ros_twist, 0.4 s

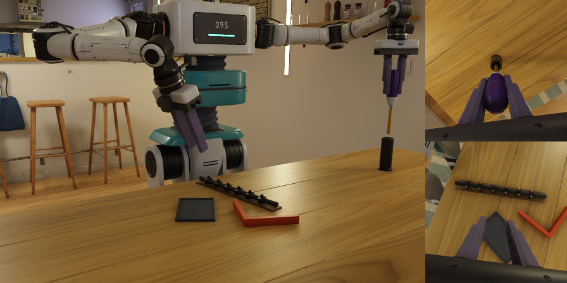R 391 -230 164, -8 42 -90, 99 17 -1, 40. L 434 498 275, 1 -1 -100, -43 -91 0, 32. Base. Camera 1261 -707 379, -84 51 -20, 52 86 0

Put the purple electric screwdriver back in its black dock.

right_twist: {linear: {x: 0.000, y: 0.000, z: 0.000}, angular: {x: 0.00, y: 0.00, z: 0.00}}
right_gripper: {position: 0.040}
left_twist: {linear: {x: -0.002, y: -0.001, z: -0.094}, angular: {x: 0.00, y: 0.00, z: 0.00}}
left_gripper: {position: 0.000}
cmd_vel: {linear: {x: 0.000, y: 0.000}, angular: {z: 0.000}}
